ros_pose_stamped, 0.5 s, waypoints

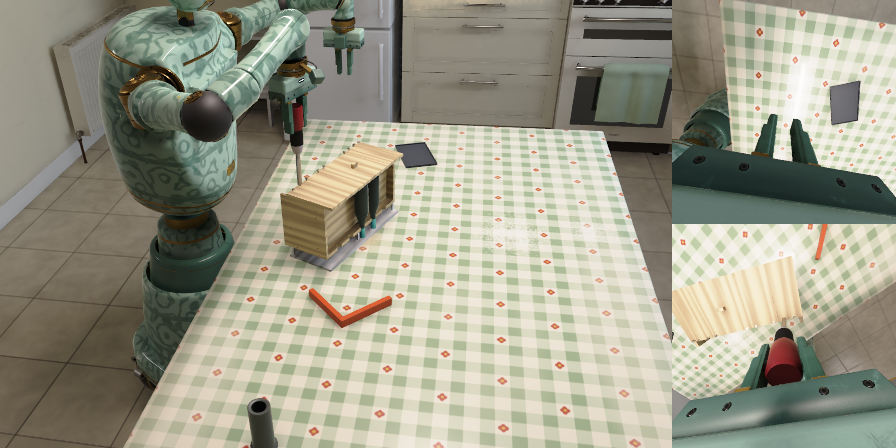R 399 -188 1091, 0 0 -100, -40 -92 0, 36. L 398 375 1012, 0 0 -100, 100 -9 0, 20. Base. Camera 793 -1544 1723, -19 82 -54, 98 20 -4
right_pose: {position: {x: 0.3989, y: -0.1877, z: 1.0914}, orientation: {x: 0.979, y: -0.205, z: -0.001, w: 0.001}}
right_gripper: {position: 0.0361}
left_pose: {position: {x: 0.3979, y: 0.3752, z: 1.0125}, orientation: {x: 0.738, y: 0.674, z: -0.002, w: 0.001}}
left_gripper: {position: 0.0197}
base: {forward: 0.0000, left: 0.0000, turn_left: 0.000}

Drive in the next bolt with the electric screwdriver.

right_pose: {position: {x: 0.4083, y: -0.1658, z: 1.1011}, orientation: {x: 0.979, y: -0.205, z: -0.001, w: -0.001}}
right_gripper: {position: 0.0261}
left_pose: {position: {x: 0.3978, y: 0.3753, z: 1.0127}, orientation: {x: 0.738, y: 0.674, z: -0.002, w: 0.001}}
